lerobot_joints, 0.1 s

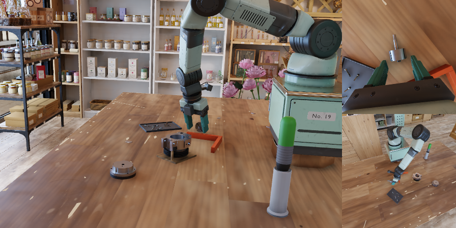R joints -20 67 -39 117 -122 -23 62, 351 -181 24, -17 -28 -94, -86 50 1, 60. Camera 312 1168 430, 10 -96 -26, -99 -11 3
{"j1.pos": -20.2, "j2.pos": 67.0, "j3.pos": -39.4, "j4.pos": 117.1, "j5.pos": -122.4, "j6.pos": -22.9, "j7.pos": 61.9, "grip.pos": 64}

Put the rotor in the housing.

{"j1.pos": -30.7, "j2.pos": 75.1, "j3.pos": -47.3, "j4.pos": 113.8, "j5.pos": -127.1, "j6.pos": -29.8, "j7.pos": 73.8, "grip.pos": 64}
